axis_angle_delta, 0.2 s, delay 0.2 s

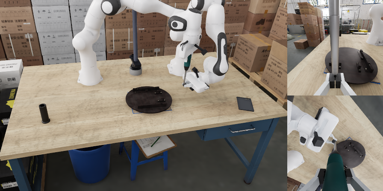R 462 206 325, 0 1 -100, 66 -75 0, 36. L 460 214 137, 13 -99 -10, -99 -13 0, 2. Camera 1710 -426 961, -80 23 -56, 26 97 4

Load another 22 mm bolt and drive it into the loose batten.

right position: 0.0 0.0 -0.1; rotation: -0.02 -0.02 1.00 4.5; gripper: 2.7
left position: 0.0 0.0 0.0; gripper: 0.0
